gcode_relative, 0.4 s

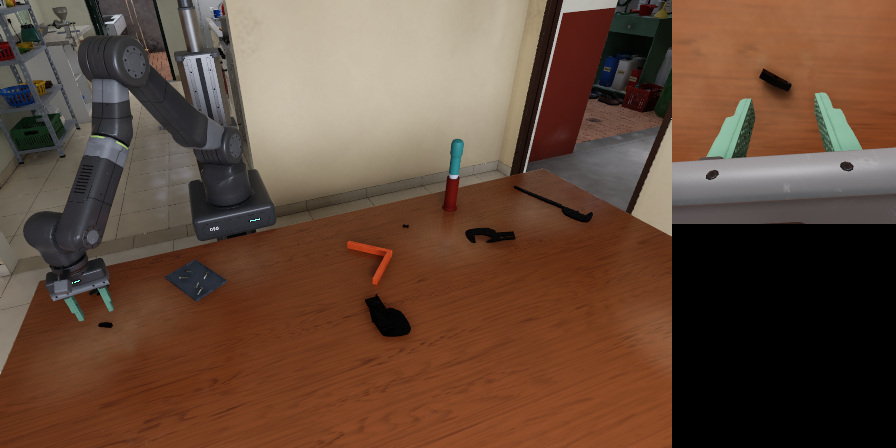R 466 -366 48, -1 1 -100, 12 -99 -1, 52. Base. Camera 1302 -40 703, -80 26 -55, 34 94 -4

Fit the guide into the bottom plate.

G91 G1 X0.2 Y3.7 Z-5.6 A-0.1 B0.2 C-15.3 S47.1
